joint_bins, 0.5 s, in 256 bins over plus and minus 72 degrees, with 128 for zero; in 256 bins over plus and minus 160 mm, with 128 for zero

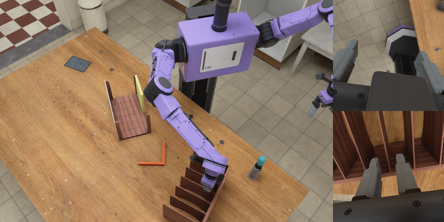R joints 109 24 52 63 -35 -86 7, 632 -212 977, 0 1 -100, -73 69 0, 26. L joints 155 39 26 96 -18 -93 53, 505 300 1141, 0 0 -100, 0 -100 0, 94. Torso joints 785. Base. Camera 1034 -488 2122, -57 14 -81, 24 97 0

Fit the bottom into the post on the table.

118 126 128 123 122 136 124 71 128 128 128 128 127 129 128 255 130 128 128 128
